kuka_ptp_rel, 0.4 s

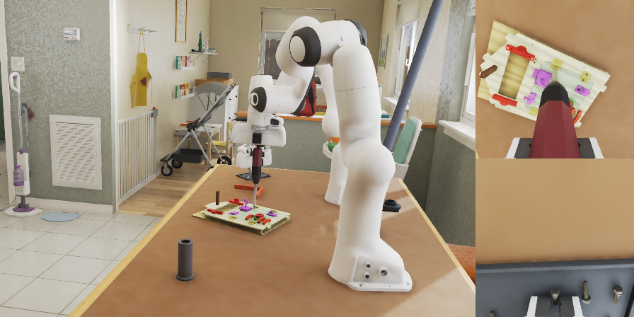R joints -45 31 8 132 -13 18 -160, 478 -653 15, -1 1 -100, -71 -70 0, 8. L joints -7 14 60 124 -16 50 -27, 399 -73 237, 0 0 -100, -100 0 0, 34. Camera 208 1623 590, 15 -96 -22, -99 -16 4

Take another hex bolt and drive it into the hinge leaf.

R: GRIP(0.0)
L: PTP_REL {A1 0.14, A2 0.19, A3 -0.12, A4 -0.30, A5 -0.15, A6 0.20, A7 0.05}
L: GRIP(0.0)
